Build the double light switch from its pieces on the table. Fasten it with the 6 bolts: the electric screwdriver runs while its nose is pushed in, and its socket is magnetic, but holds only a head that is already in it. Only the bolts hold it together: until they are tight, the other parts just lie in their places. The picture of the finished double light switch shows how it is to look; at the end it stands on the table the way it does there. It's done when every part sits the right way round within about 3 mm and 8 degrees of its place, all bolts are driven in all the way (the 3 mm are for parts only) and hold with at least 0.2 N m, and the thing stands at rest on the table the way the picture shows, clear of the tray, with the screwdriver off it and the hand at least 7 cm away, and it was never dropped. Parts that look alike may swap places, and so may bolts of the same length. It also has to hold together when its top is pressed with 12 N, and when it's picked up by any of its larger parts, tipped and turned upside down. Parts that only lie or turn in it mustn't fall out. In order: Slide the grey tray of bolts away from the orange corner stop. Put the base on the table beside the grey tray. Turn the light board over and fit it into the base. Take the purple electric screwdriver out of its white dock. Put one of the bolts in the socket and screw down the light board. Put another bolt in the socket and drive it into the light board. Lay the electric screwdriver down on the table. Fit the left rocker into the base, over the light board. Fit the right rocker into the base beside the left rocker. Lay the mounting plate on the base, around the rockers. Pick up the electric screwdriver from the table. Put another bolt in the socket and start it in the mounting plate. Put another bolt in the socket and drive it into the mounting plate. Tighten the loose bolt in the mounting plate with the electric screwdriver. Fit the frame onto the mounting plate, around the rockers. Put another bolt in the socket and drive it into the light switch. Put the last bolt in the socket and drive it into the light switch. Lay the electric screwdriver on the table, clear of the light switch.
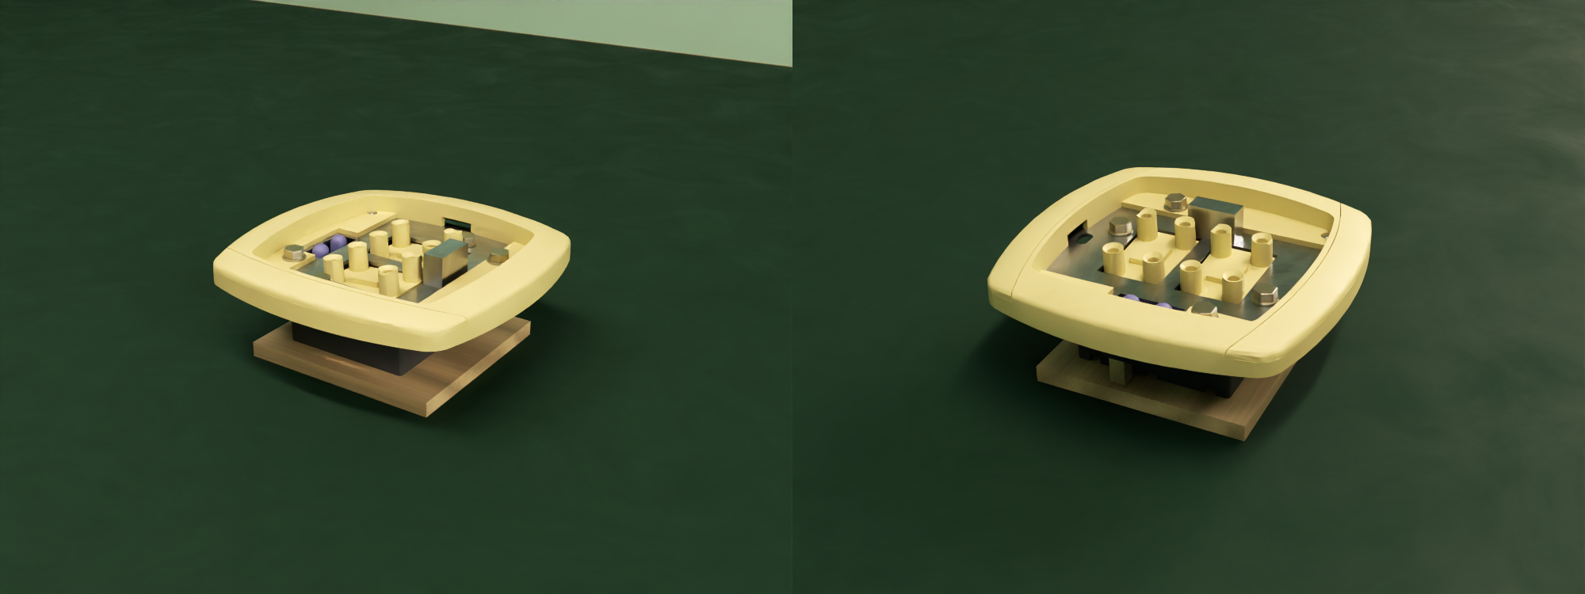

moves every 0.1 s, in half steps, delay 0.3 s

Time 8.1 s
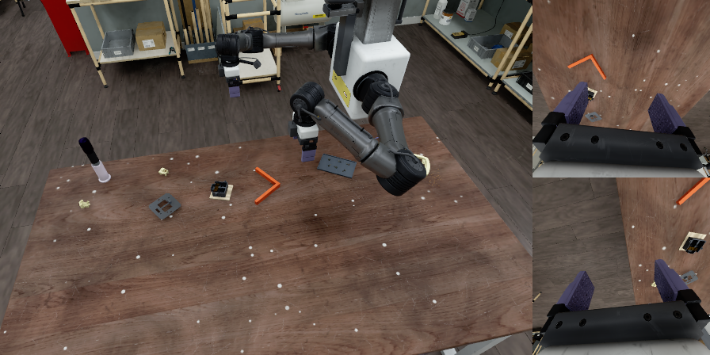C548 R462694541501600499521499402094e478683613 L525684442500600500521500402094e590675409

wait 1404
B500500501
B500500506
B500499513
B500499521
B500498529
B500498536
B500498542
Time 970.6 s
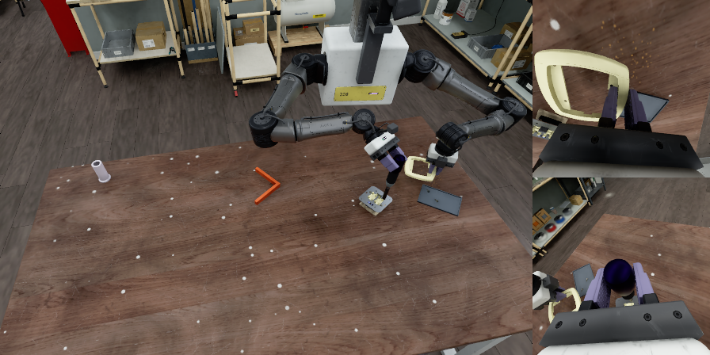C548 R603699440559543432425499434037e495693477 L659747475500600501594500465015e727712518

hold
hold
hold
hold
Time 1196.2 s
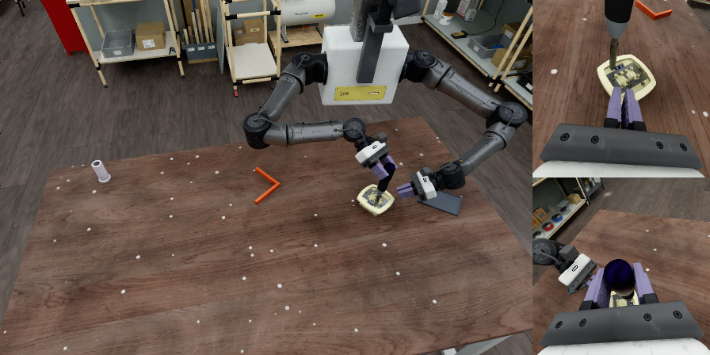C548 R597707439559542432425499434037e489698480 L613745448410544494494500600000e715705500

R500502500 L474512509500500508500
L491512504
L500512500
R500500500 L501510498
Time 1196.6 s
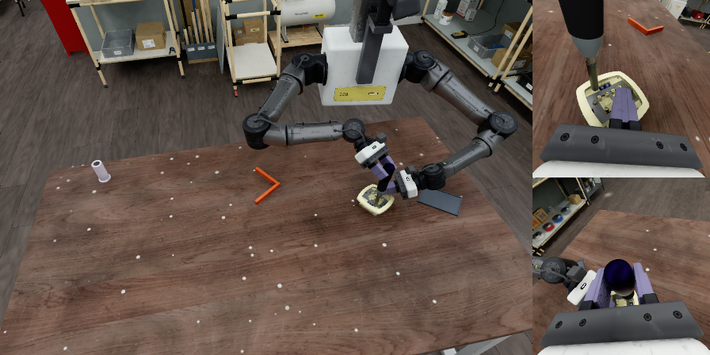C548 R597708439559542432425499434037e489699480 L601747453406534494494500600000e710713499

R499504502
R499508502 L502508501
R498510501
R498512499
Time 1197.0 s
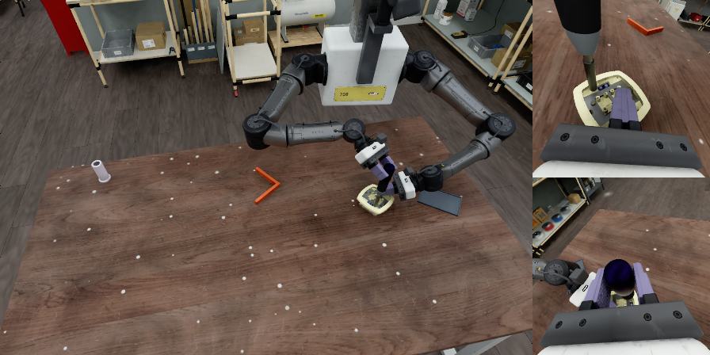C548 R597708439559542432425499434037e489699480 L601749453406534494494500600000e710715499

R500510500
hold
R499508502
hold
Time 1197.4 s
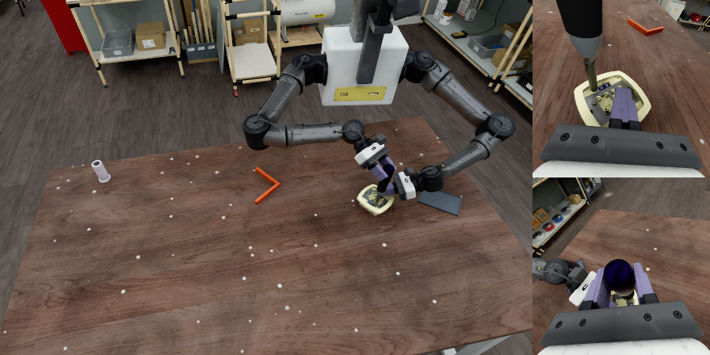C548 R597709439560542432425499434037e488700481 L601749453406533494494500600000e710715499

R500510500
hold
hold
hold
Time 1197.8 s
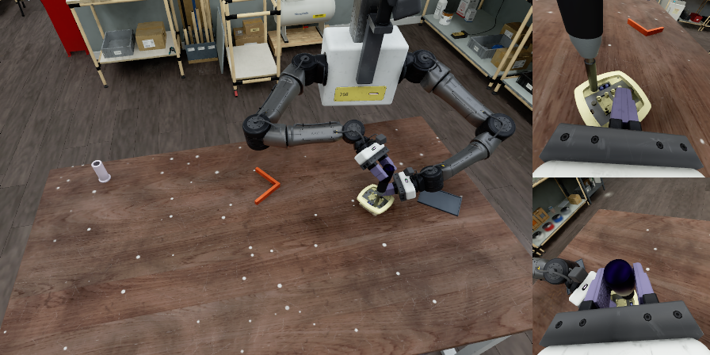C548 R597709439560542432425499434037e488700481 L601749453406533494494500600000e710715499

hold
hold
hold
R499510502
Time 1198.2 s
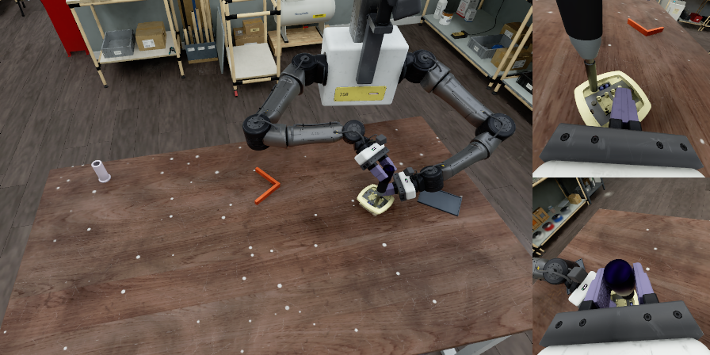C548 R597709439560542432425499434037e489700481 L601749453406533494494500600000e710715499

hold
hold
R500508500
hold
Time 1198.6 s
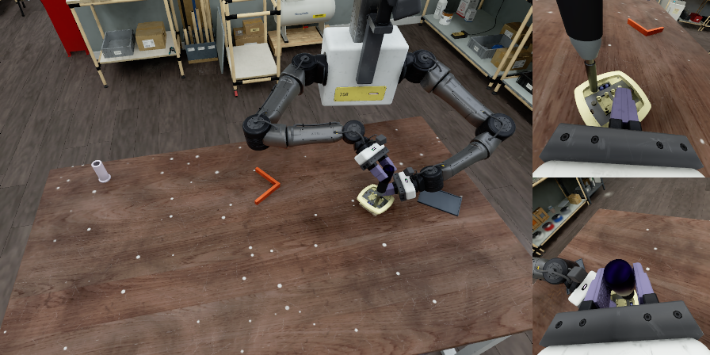C548 R597709439560542432425499434037e488700481 L601749453406533494494500600000e710715499

hold
hold
R500510500
hold
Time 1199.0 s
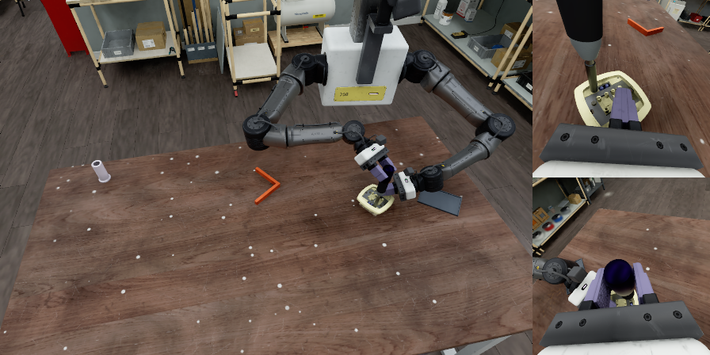C548 R597710439560542432425499434037e488700481 L601749453406533494494500600000e710715499

hold
hold
hold
R499508502
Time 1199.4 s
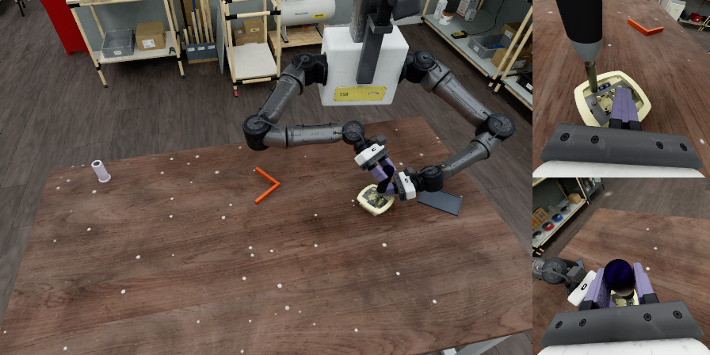C548 R597710439560542432425499434037e489700481 L601749453406533494494500600000e710715499

hold
R500510500
hold
hold
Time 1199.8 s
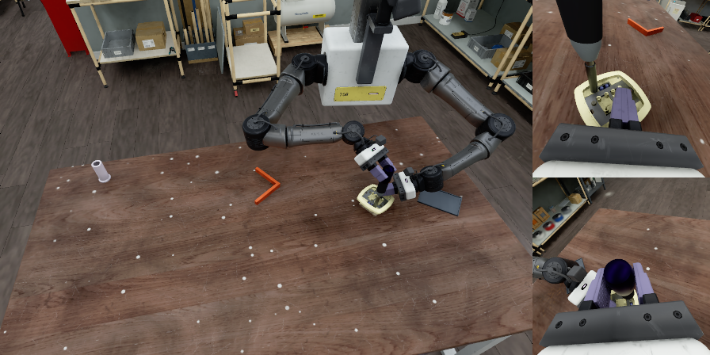C548 R597710439560542432425499434037e488700481 L601749453406533494494500600000e710715499

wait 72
R500506500
R500502500
R499498502
R499492502
R499490502
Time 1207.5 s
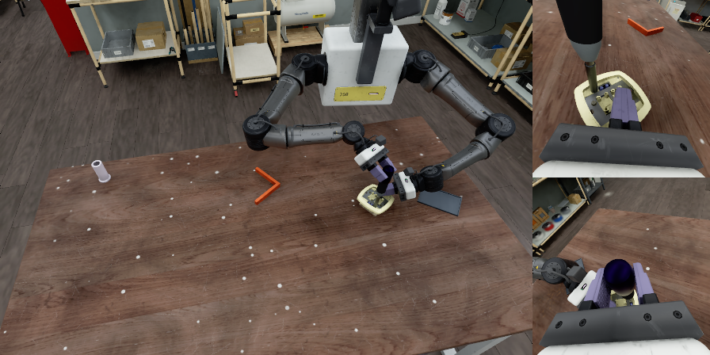C548 R597710439560542432425499434037e489700481 L601749453406533494494500600000e710715499

R500484500
R498482499
R498482501
R499486502
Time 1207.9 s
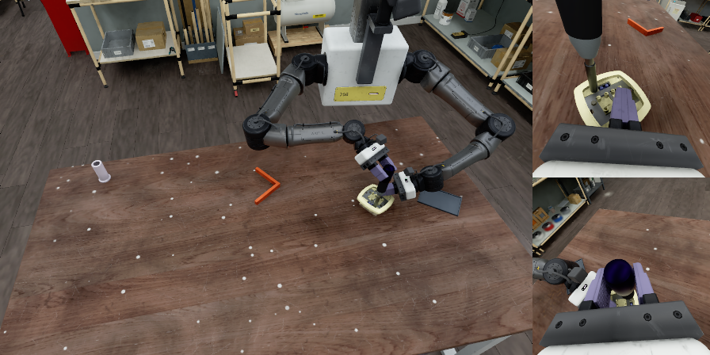C548 R597708439559542432425499434037e489699480 L601748453406533494494500600000e710715499

R501484502
R500484500 L501506502
R500484500 L499502502
R496488499504500501500 L499498502
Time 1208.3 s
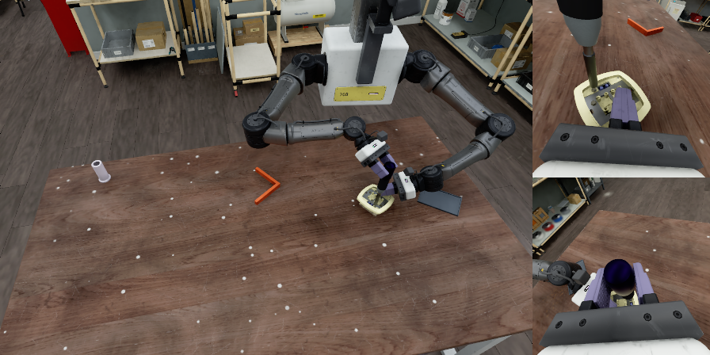C548 R597705439559543432425499434037e489696480 L601749453406533494494500600000e710715499

R490490497509502505500 L500490500
R478502491519504512500 L504480499
R465520486531508522500 L513470500
R455534483542510527500 L516468501
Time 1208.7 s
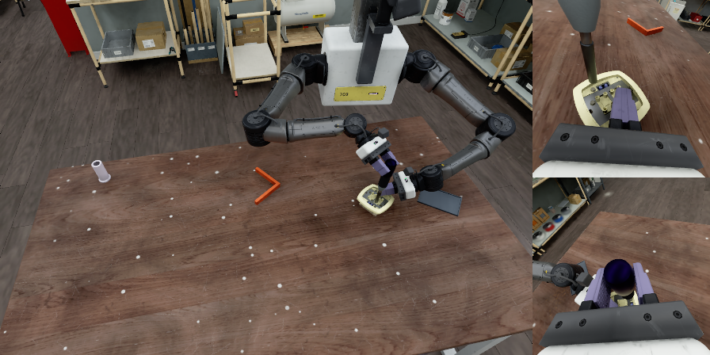C548 R596702439559545433425500434037e489693480 L601748453406534494494499600000e710714499

R448546485549510531500 L516474501
R444550486553512532500 L513482500
R442554485554512535500
R442560483554512535500 L500498500
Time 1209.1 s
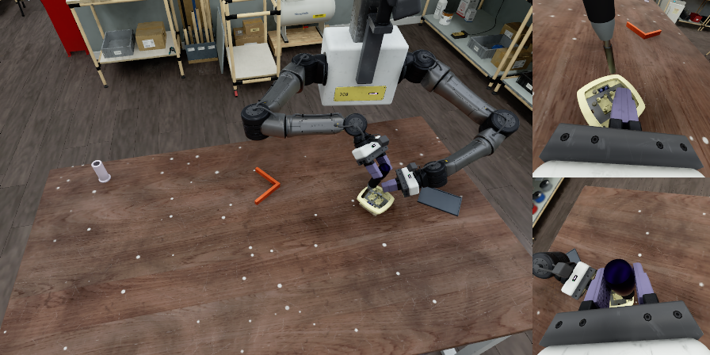C548 R588707436545570445421503439037e488685480 L604742453406534494494499600000e713710500

R444566484553512534500
R446572486551512532500
R448578487549510531500
R451584488547510530500
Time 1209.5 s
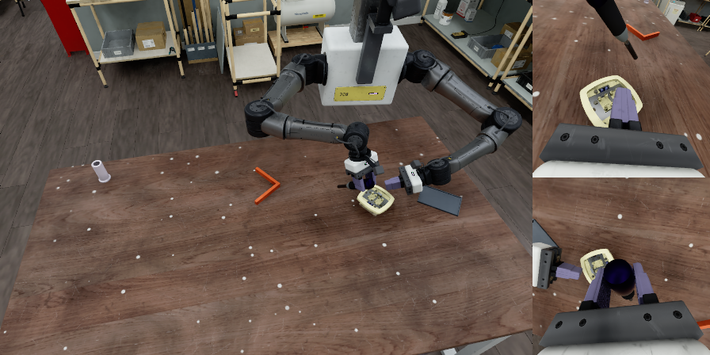C548 R576720432521595477414506448037e493684477 L604740453406534494494499600000e714709500

R455584489542510527500
R460584493536508525500
R468580495531506522500
R476572495523504515500
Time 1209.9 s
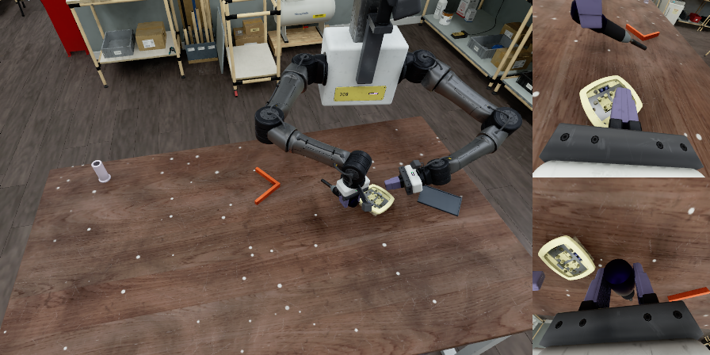C548 R565737429498599512410504457037e502690474 L605741453406534494494499600000e714709500

R485560496514502510500e531528494
R490544497508502507500
R497528497
R501518498
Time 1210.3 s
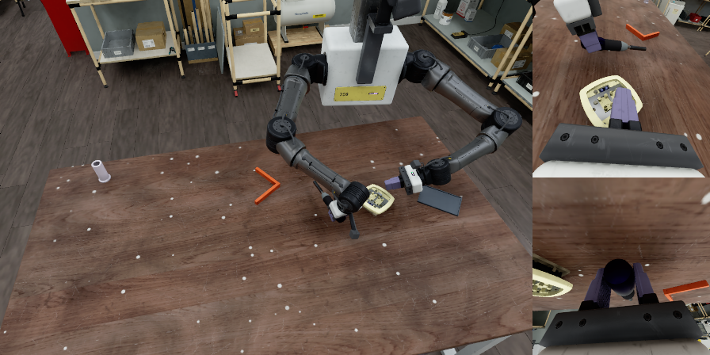C548 R559754427486594532408500461037e511699472 L605741453406534494494499600000e714709500

R500508500
hold
R498500499
R498502499502500501515
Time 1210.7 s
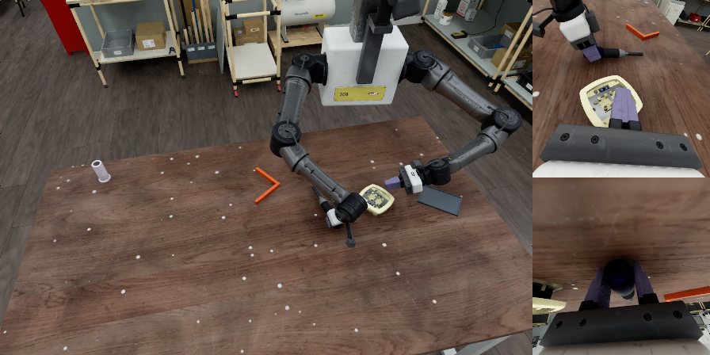C548 R558760427485593535408499462037e512701472 L605741453406534494494499600000e714709500

hold
hold
hold
hold
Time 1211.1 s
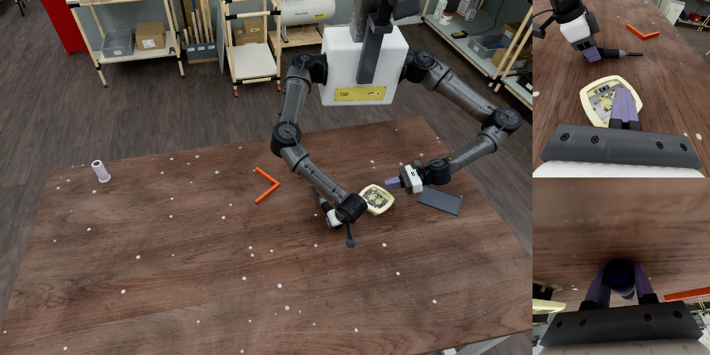C548 R558760427485592535408500462037e513701472 L605741453406534494494499600000e714709500

hold
hold
hold
hold
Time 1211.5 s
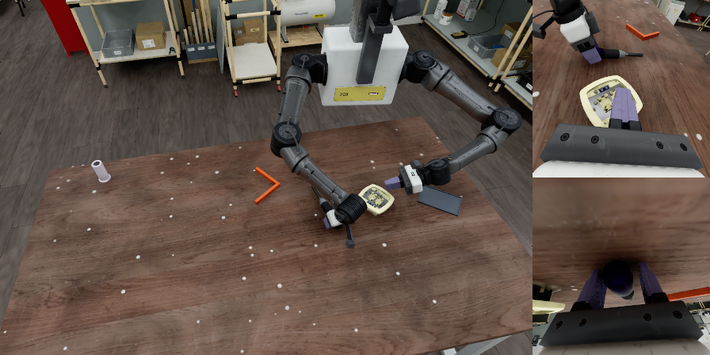C548 R558760427485592535408499462052e513701472 L605741453406534494494499600000e714709500

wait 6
R500496500 L506496502500500500540
R500484500 L521484506500500500540e518482511
R500468500 L538468511500500500540
R499446498 L558450515500500500540
R493434496 L567444520500500500540
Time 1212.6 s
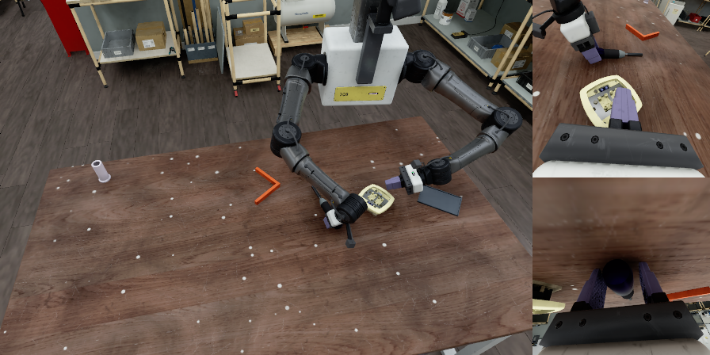C548 R558759427485592535408499462052e512701472 L606739454406534494494499600001e715708501

R486444492e490464499 L558452517
R482466491 L536468513
R488484492 L515482506
R495494496
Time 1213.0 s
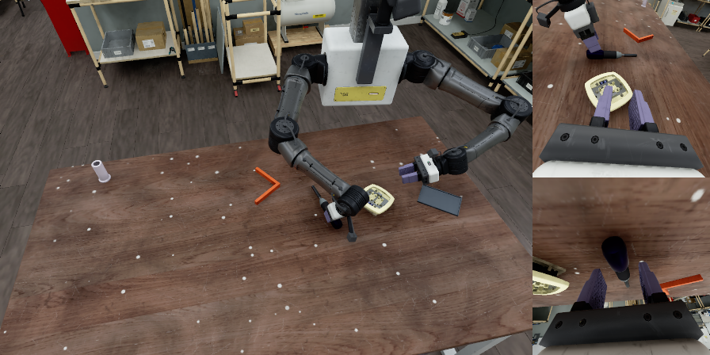C548 R557747426485592535408499462052e510694472 L619729458406534494493500600037e725701511

hold
hold
hold
hold
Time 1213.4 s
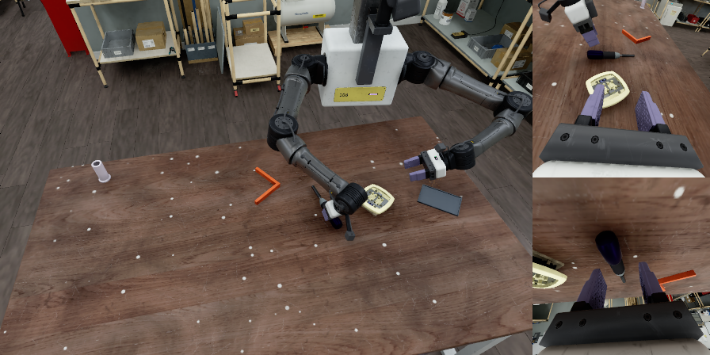C548 R555745425485592535408499462052e510693472 L621726458406534494494500600050e726700512

hold
hold
hold
hold
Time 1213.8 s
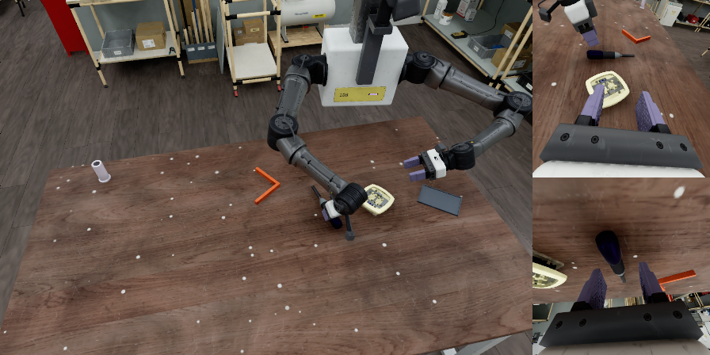C548 R555745425485592535408499462052e510693472 L621726458406534494494500600050e726700512

hold
hold
hold
hold
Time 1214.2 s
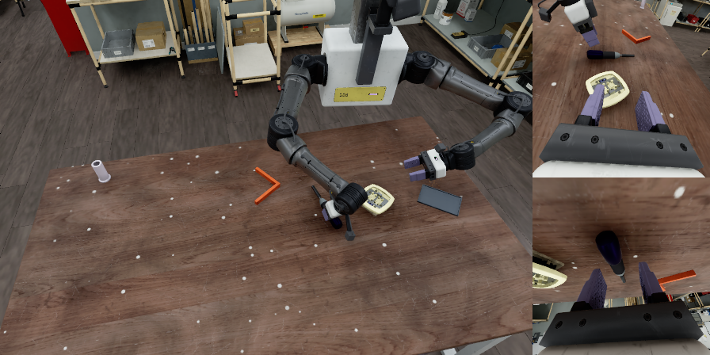C548 R555745425485592535408499462052e510693472 L621726458406534494494499600050e726700512

done
